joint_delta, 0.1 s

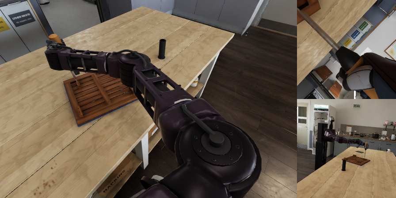R joints 76 31 -76 63 2 -55 -15, 748 -288 971, 50 -86 -12, 83 51 -21, 0, tips 31 50 88, 17 31 69, 5 25 65, -7 21 62, -18 23 63. Torso joints 582. Base. Head -51 50. Camera 101 -62 1299, 41 -50 -77, -77 -63 0

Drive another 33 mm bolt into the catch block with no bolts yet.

R498499501499501500501500t498510494i500505475m499513481r499514480l499510473 B500500500
